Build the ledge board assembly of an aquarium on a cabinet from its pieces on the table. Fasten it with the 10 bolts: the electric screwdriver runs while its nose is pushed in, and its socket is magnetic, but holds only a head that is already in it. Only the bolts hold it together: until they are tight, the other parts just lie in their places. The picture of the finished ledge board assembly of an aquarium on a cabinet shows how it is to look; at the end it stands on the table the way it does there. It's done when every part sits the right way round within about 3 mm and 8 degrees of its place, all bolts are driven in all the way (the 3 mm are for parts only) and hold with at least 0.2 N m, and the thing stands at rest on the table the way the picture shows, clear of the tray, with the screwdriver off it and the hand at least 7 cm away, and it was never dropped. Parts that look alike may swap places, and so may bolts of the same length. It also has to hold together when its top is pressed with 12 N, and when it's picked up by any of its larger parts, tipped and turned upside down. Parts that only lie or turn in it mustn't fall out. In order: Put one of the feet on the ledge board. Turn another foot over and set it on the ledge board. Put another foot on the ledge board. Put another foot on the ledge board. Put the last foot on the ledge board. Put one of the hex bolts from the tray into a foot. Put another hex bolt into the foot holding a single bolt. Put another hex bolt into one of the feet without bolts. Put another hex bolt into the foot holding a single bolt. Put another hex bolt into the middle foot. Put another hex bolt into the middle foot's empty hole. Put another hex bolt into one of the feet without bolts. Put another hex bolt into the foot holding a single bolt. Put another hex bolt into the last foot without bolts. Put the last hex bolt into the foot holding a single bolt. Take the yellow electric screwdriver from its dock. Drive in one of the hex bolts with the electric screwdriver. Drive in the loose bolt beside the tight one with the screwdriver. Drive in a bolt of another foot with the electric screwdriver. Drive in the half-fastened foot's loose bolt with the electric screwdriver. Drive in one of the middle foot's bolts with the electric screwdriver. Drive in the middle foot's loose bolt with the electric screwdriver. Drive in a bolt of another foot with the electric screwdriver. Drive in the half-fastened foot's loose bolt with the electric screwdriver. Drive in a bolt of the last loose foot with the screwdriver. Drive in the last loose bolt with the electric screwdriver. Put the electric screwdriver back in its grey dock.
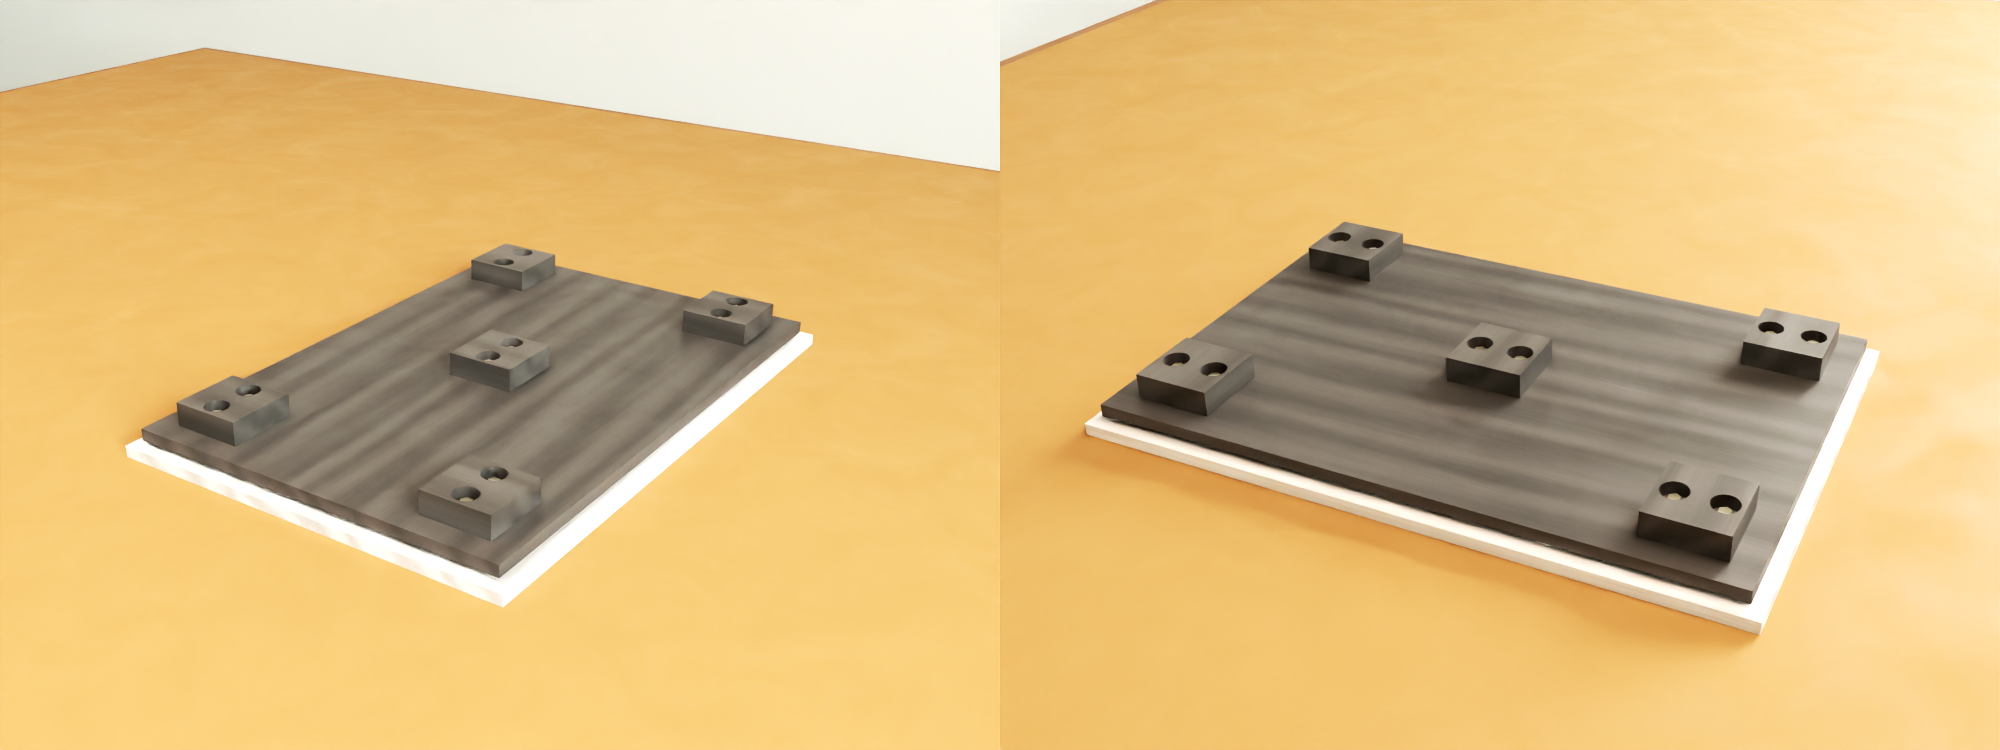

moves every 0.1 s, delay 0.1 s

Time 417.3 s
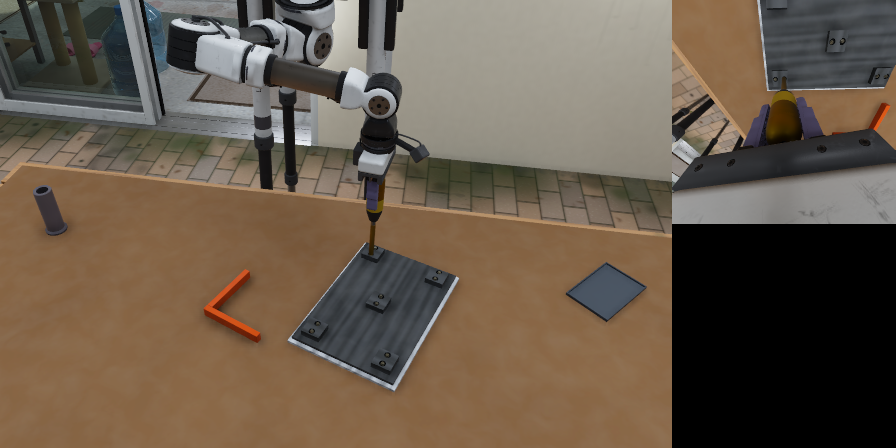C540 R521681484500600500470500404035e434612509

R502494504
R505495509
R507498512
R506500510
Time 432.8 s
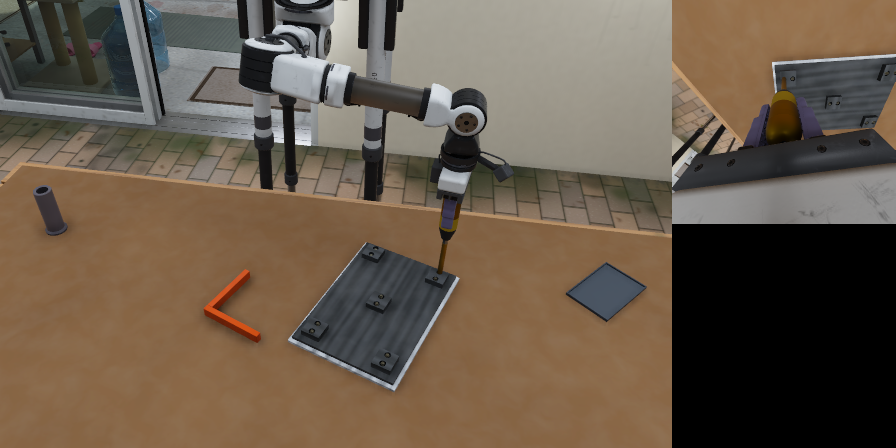C540 R556682471500600500467500406035e469615495

R500504501
R500505500
R500506500
R500507500
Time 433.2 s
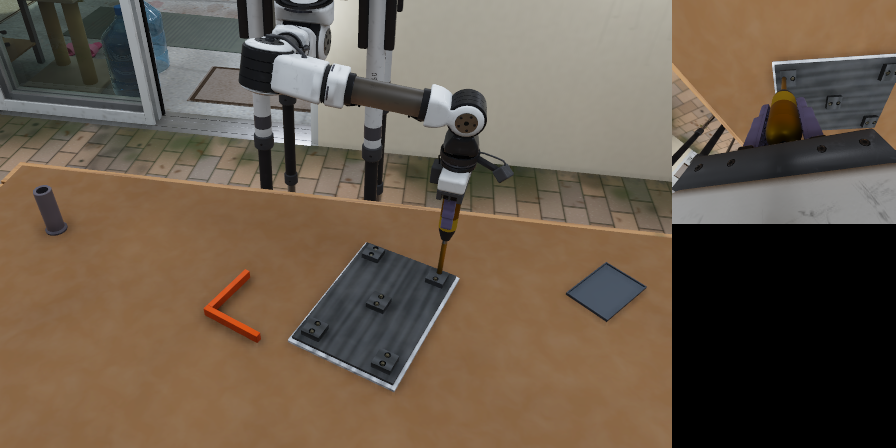C540 R556682471500600499467499406035e469615495

hold
R500506500
hold
hold
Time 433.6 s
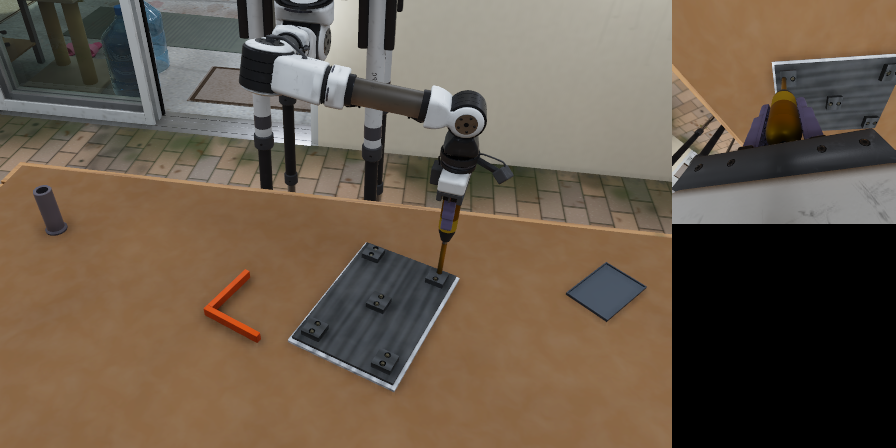C540 R556683471500600499467499406035e469615495

hold
hold
hold
hold
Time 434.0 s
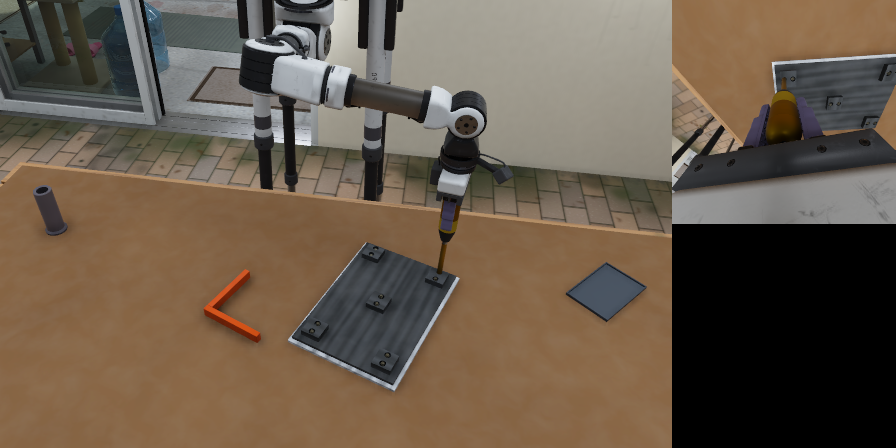C540 R556683471500600499467499406035e469615495

hold
hold
hold
hold
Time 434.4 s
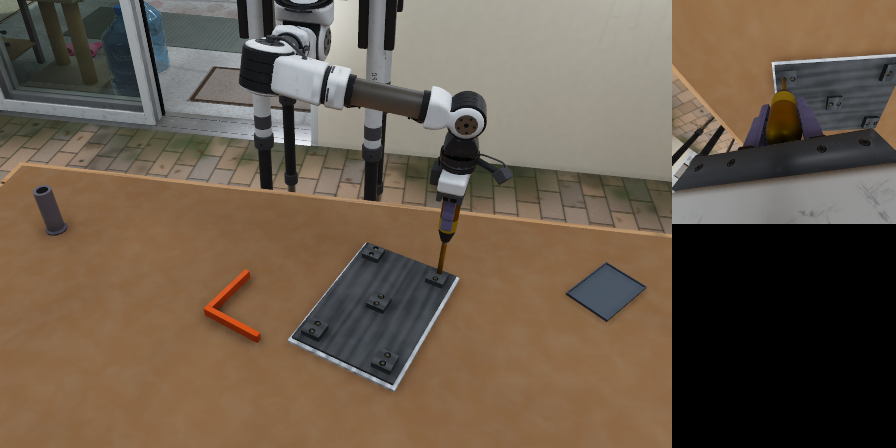C540 R556683471500600499467499406035e469615495

R500505500
hold
hold
R500505500
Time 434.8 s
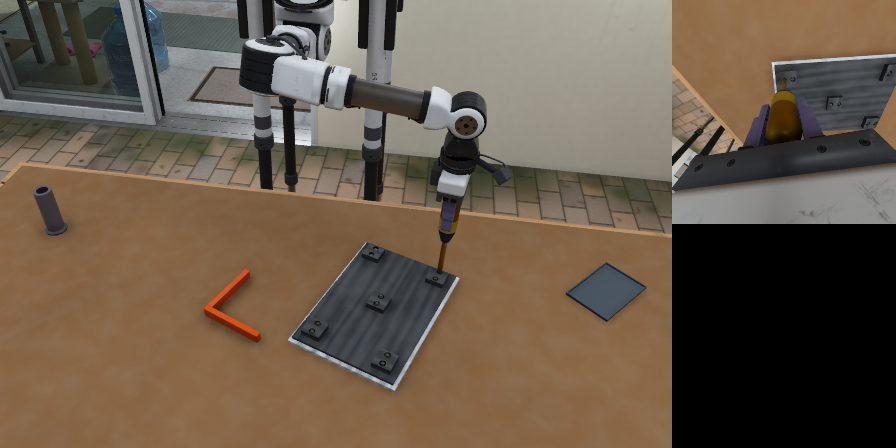C540 R556683471500600499467499406035e469615495

hold
R500505500
hold
R500505500
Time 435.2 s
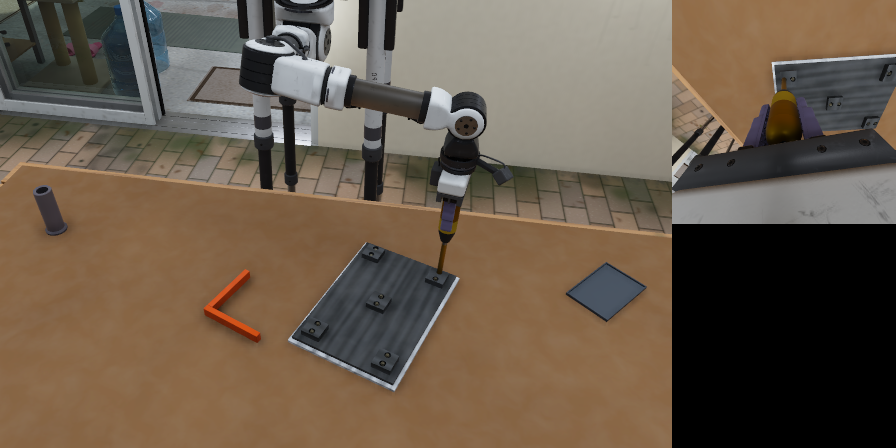C540 R556683471500600499467499406035e469616495

hold
R500505500
hold
R500505500
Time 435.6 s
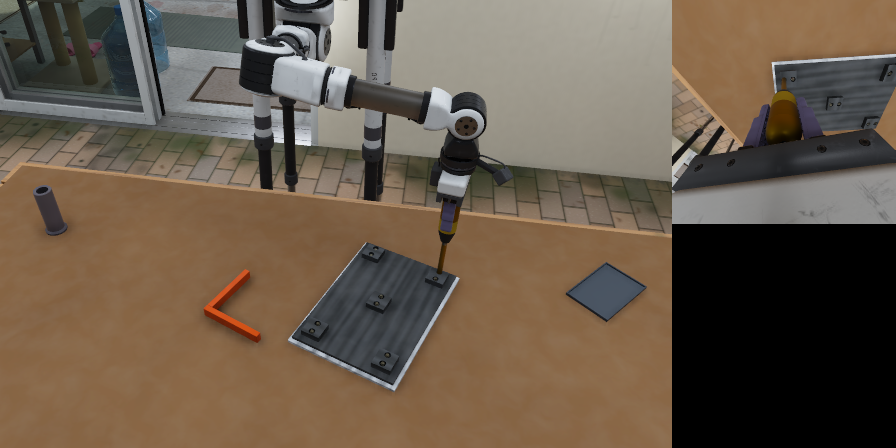C540 R556684471500600499467499406035e469616495

hold
R500505500
hold
R500505500
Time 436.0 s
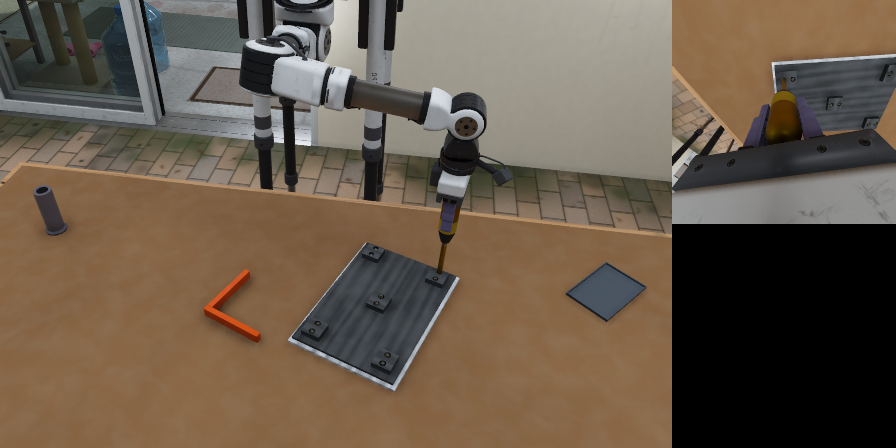C540 R556684471500600499467499406035e469616495

hold
R500505500
hold
hold
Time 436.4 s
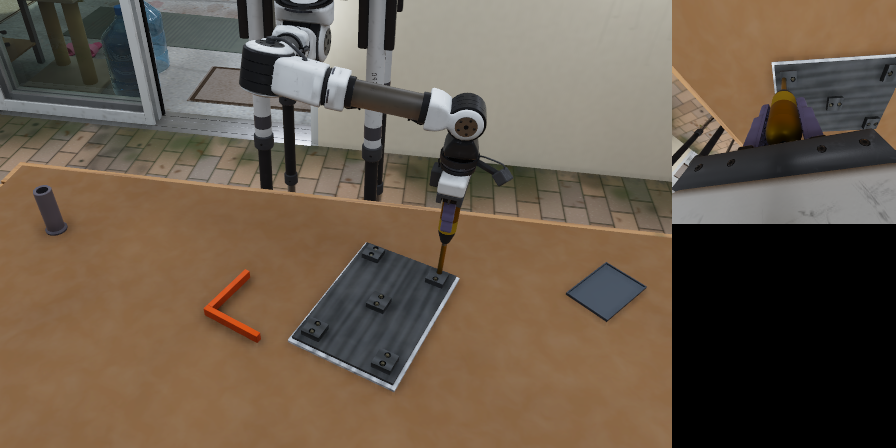C540 R556684471500600499467499406035e469616495

hold
hold
R500503500501500499500
R500500500501497499500
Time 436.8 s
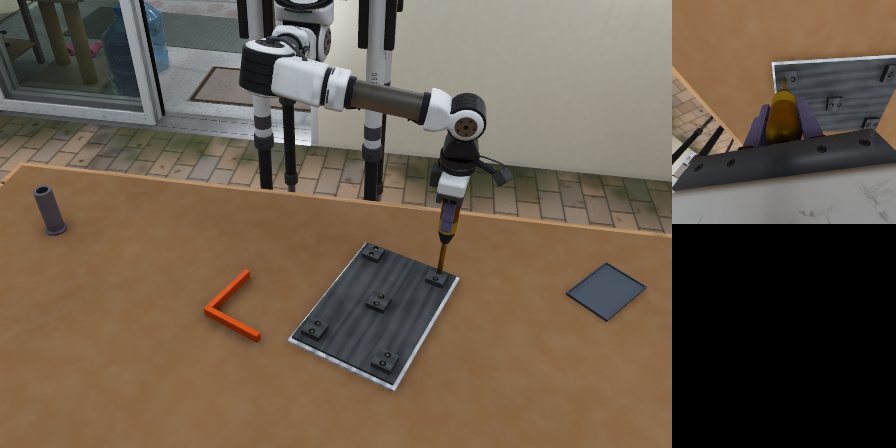C540 R556684471500600499467499405035e469616495

R500496500500496500500
R500494501500498500500
R500495500
hold
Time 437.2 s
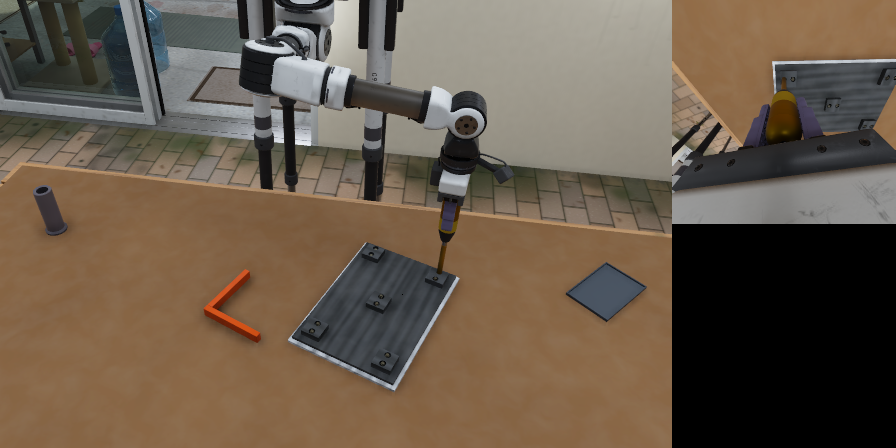C540 R556683471500600500471500404035e469615495

R500497500
hold
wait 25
R500497500
R500495500
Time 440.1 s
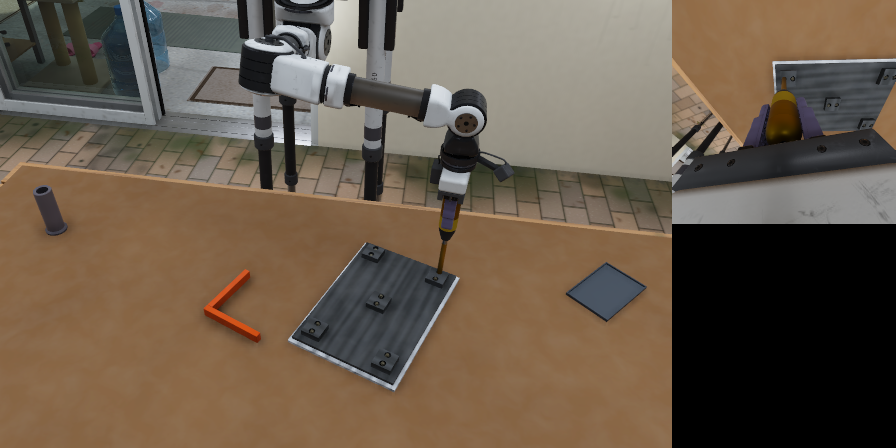C540 R556682471500600500471500404035e469615495

R499494499
R498494497
R496495492
R494497488
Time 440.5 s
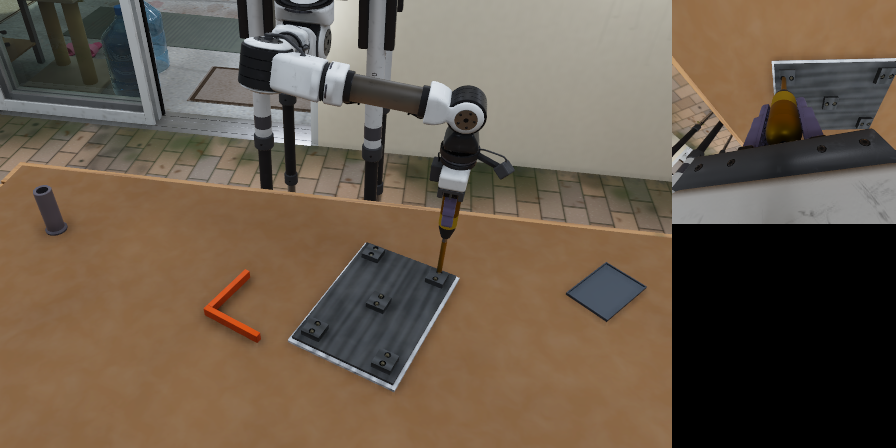C540 R555680470500600500471500404035e469614496

R494500490
R496502494
hold
R500501500
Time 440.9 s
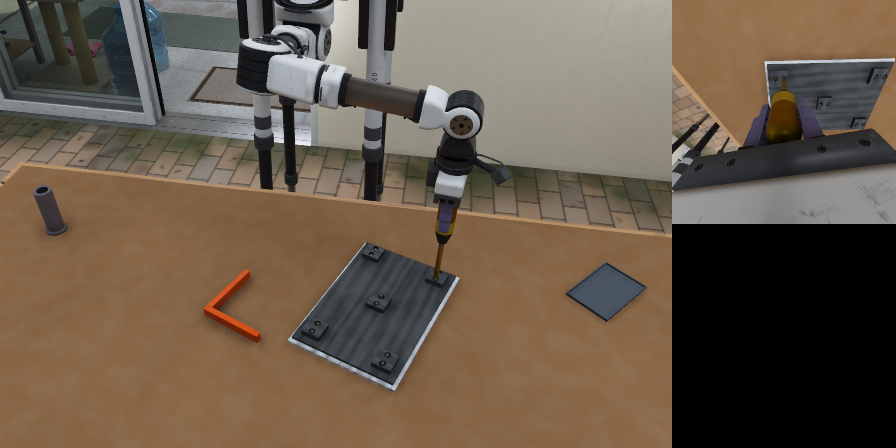C540 R553680466500600500471500404035e468615496

hold
R500500500
R500500500
R500501500
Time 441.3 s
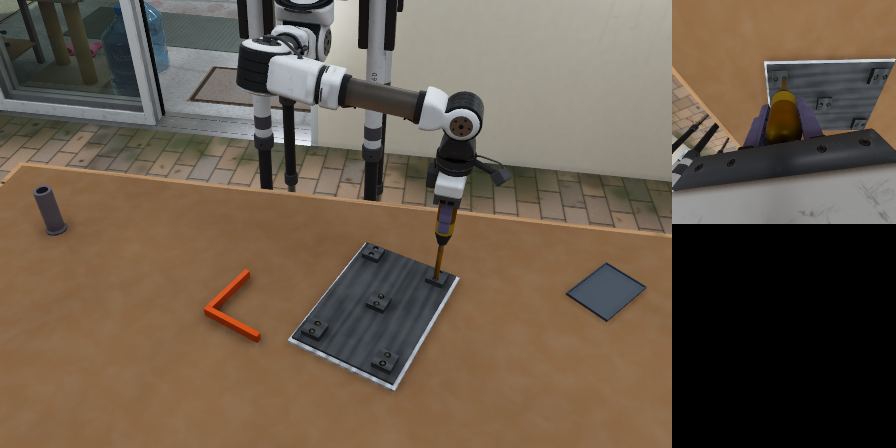C540 R553681466500600500471500404035e468615495

R500502500
R500502500
R500503500
R500505500
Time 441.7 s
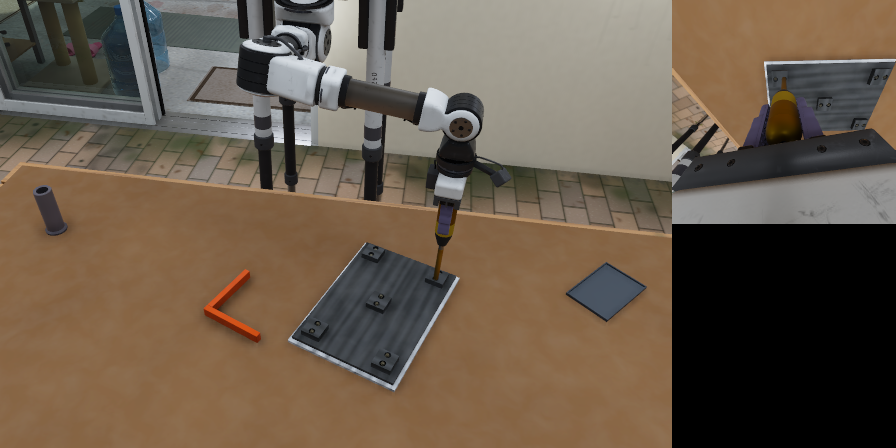C540 R553681466500600500471500404035e468615495

R500506500
R500507500
R500508501
R500507501
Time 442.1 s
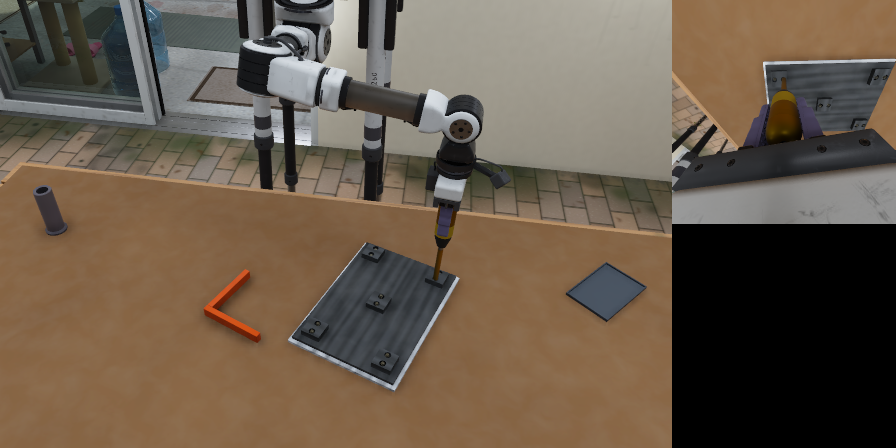C540 R553682466499600499471499404035e468616495

hold
R500508499
hold
hold
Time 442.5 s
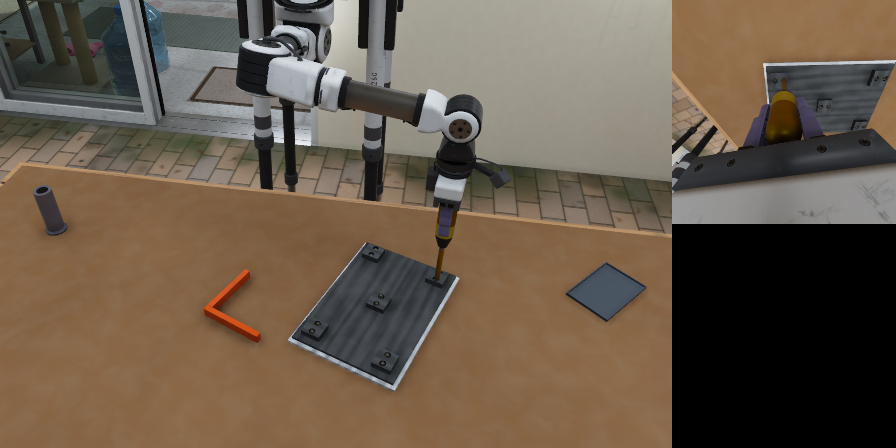C540 R553682465500600498471498404035e468616495

hold
hold
hold
hold
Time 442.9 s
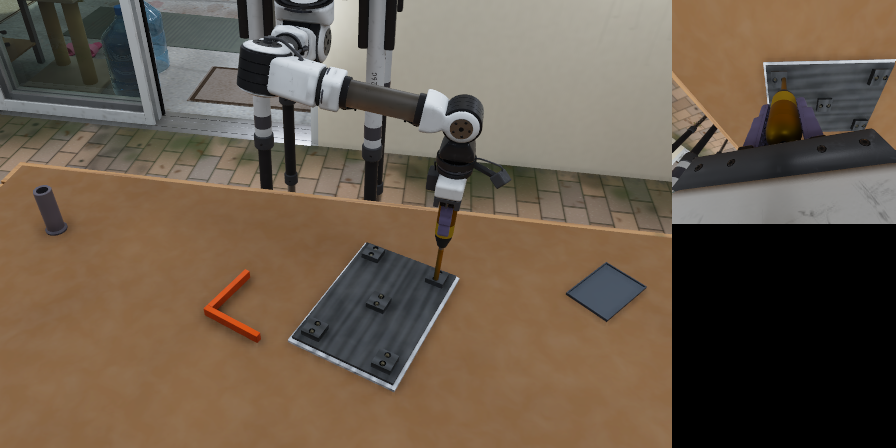C540 R553682466499600498471498404035e468616495

hold
R501507499500498498500
R499505499500496500500
R499499501502496500500
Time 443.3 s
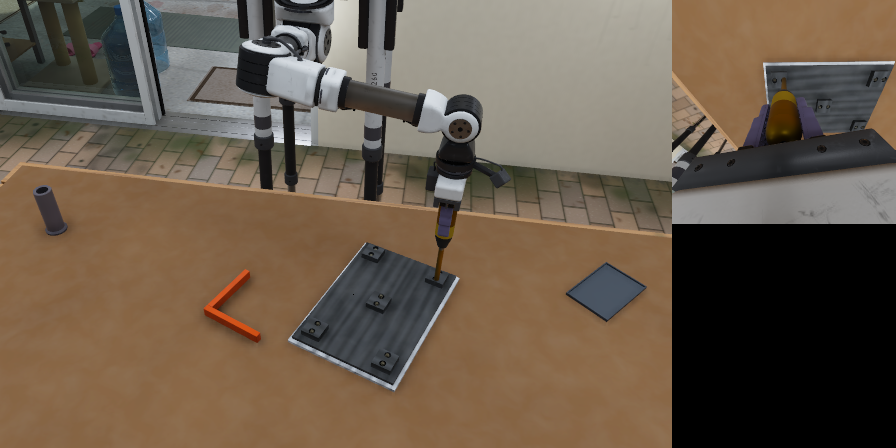C540 R553682465500600498473498404035e468616495

R502494502
R501495500
hold
hold
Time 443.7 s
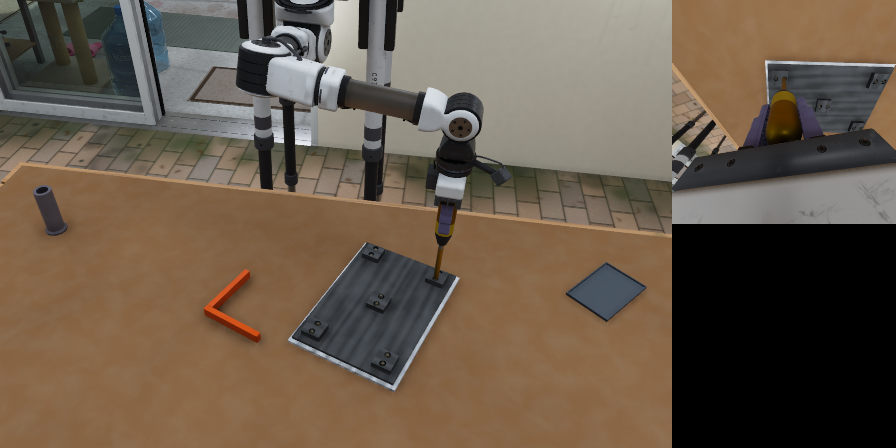C540 R553681466500600500475500403035e468616495

R500498500
hold
hold
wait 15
R500497500
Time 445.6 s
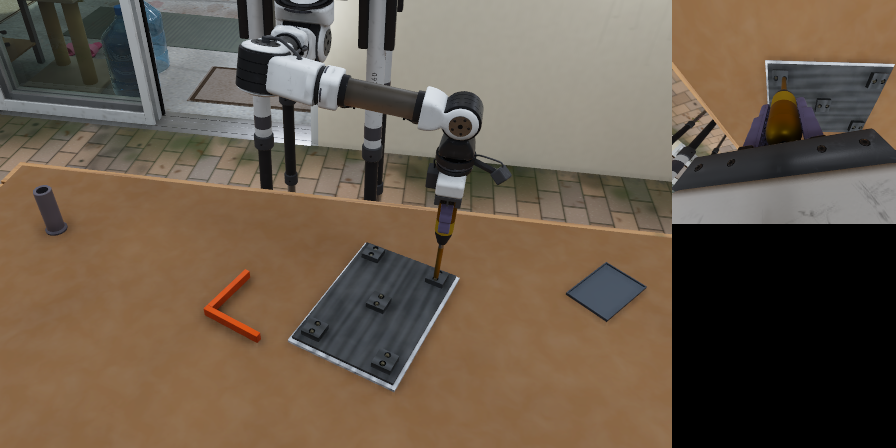C540 R553680466500600500475500403035e468615495

R500493500
R500489500
R500488500
R500489500
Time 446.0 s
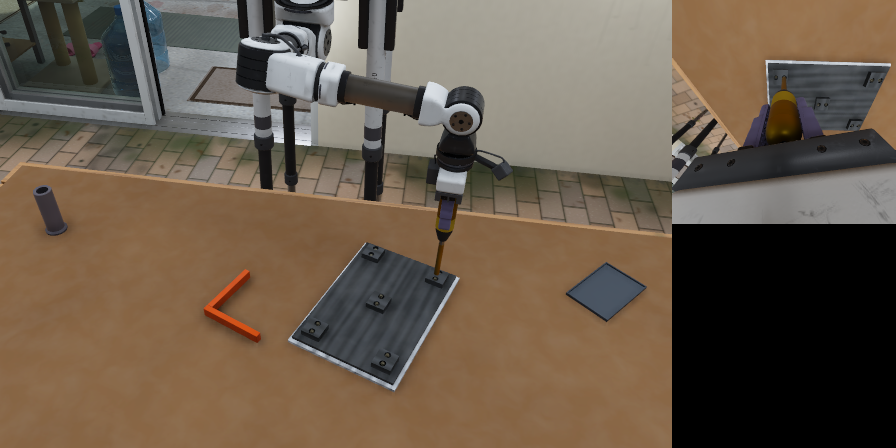C540 R553677466500600500475500403035e468614496

R500492500
R500494500
hold
hold
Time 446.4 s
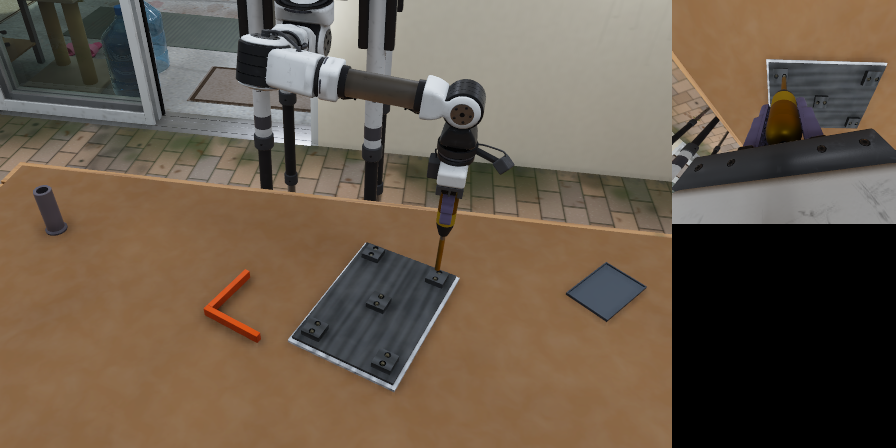C540 R553675466500600500475500403035e468613496

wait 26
R500501500
R499505499
R499508500
R500509500
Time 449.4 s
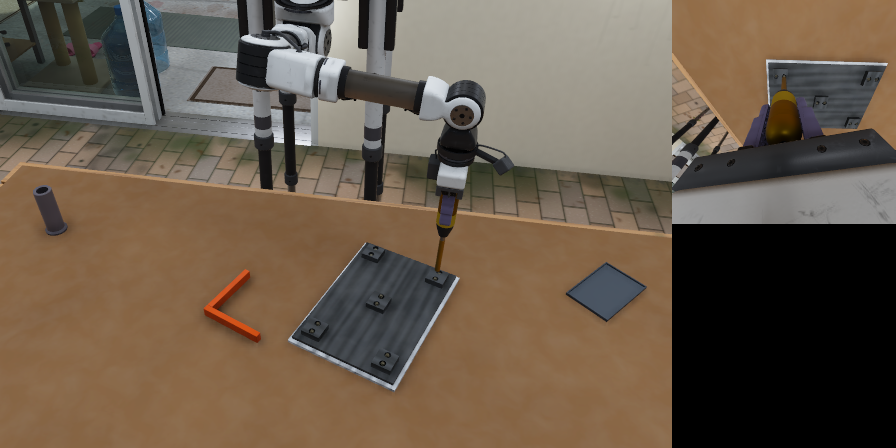C540 R553676466500600500475500403035e468613496

R500508500
R500506500
R500504500
R500502500
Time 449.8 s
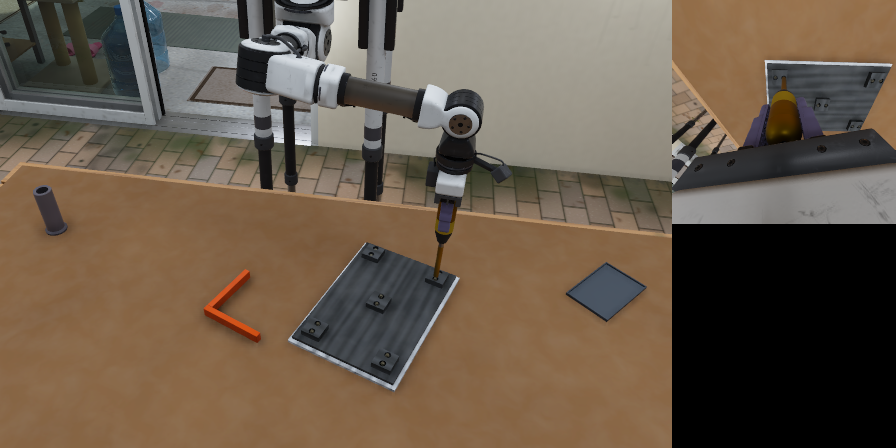C540 R553680466500600500475500403035e468615496

R500501500
hold
R500500501
R500500501
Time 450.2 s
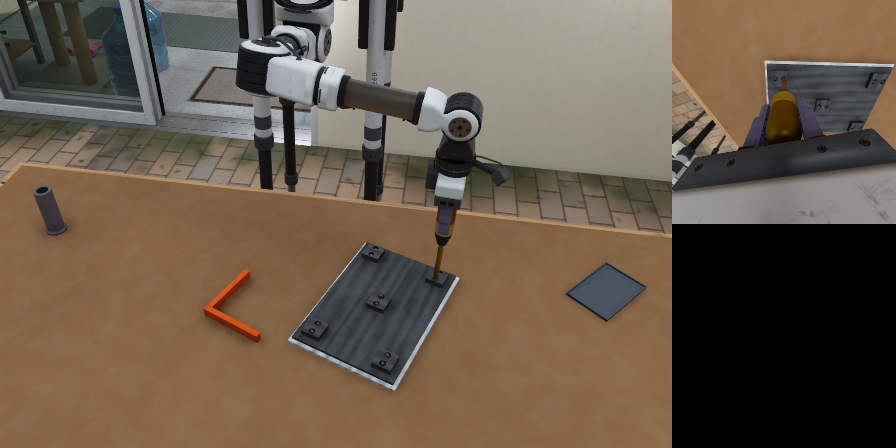C540 R553681466500600500475500403035e468616495

R500501500
R500502500
hold
hold
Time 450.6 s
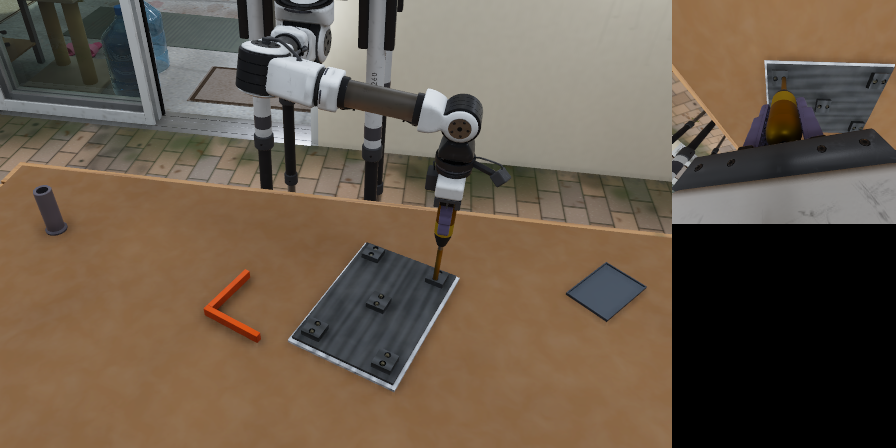C540 R553681466500600500475501403035e468616495

R500499500
hold
hold
hold
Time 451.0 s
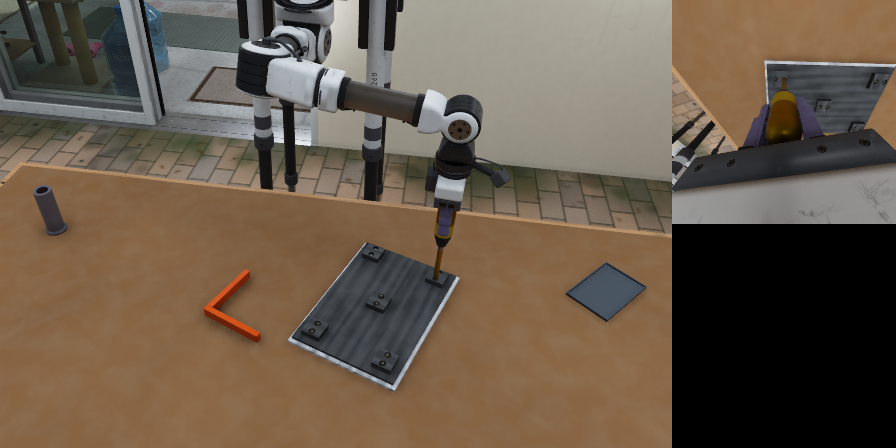C540 R553682466500600500475500403035e468616495

hold
hold
hold
hold
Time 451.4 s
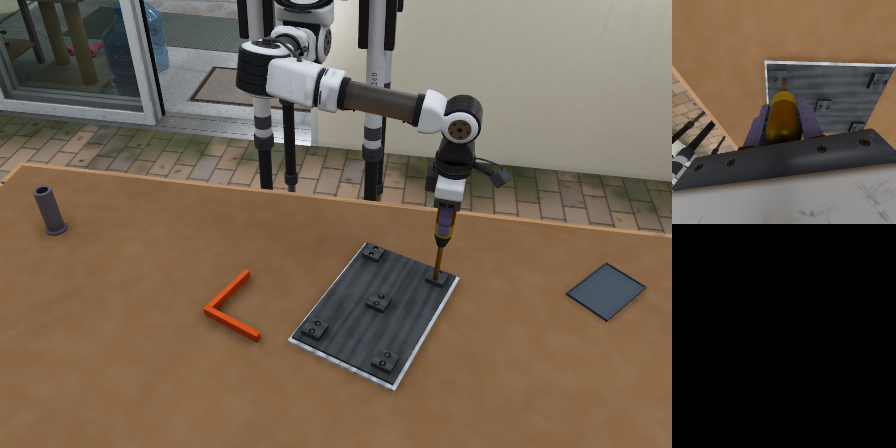C540 R553682466500600500475500403035e468616495

hold
hold
hold
hold
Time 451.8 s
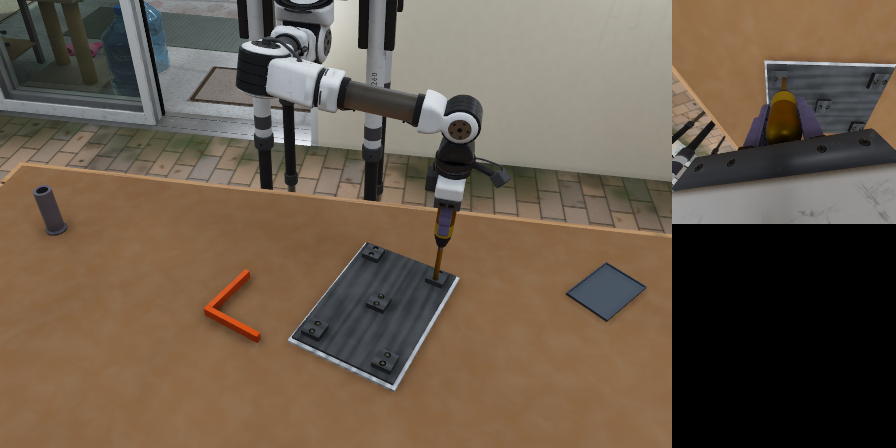C540 R553682466500600500475500403035e468616495

hold
hold
hold
hold
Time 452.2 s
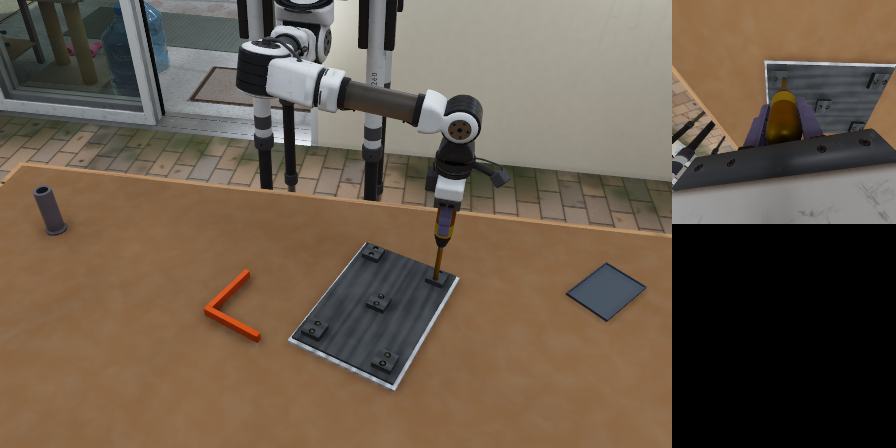C540 R553682466500600500475500403035e468616495

R500500500
R500501500
R500503500
R500505499
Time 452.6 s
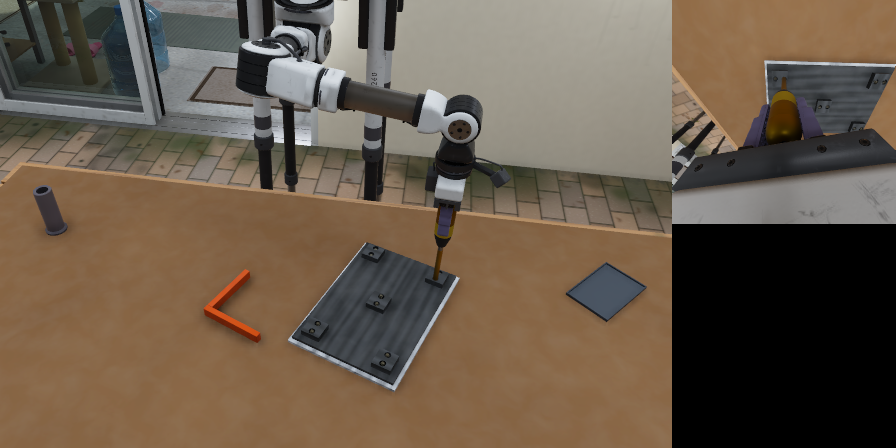C540 R553682466500600500475500403035e468616495

R500506499
R500507500
R500506500499500500500
hold
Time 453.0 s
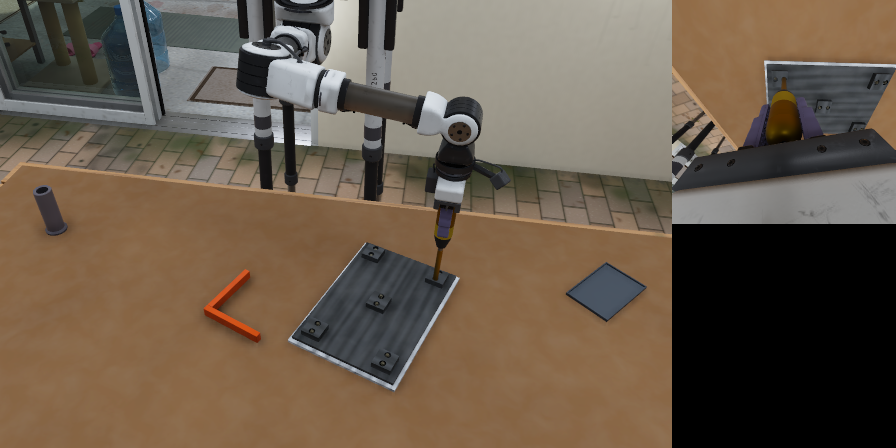C540 R553683466500600500475501403035e468617495

R500505499
hold
hold
hold
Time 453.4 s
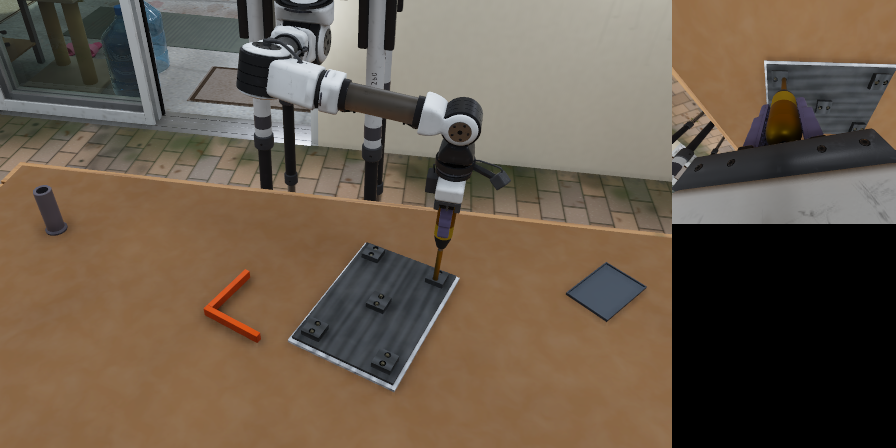C540 R553683466500600500475500403035e468617495

hold
hold
hold
hold
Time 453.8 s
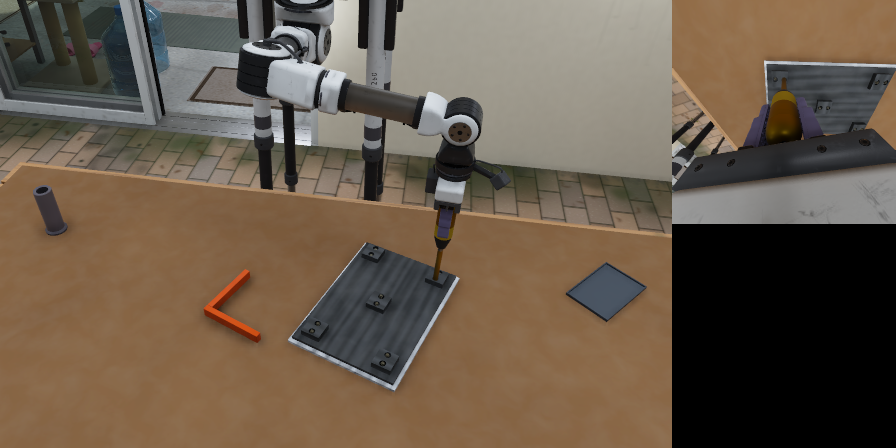C540 R553683466500600500475500403035e468617495

hold
R500505500
hold
hold
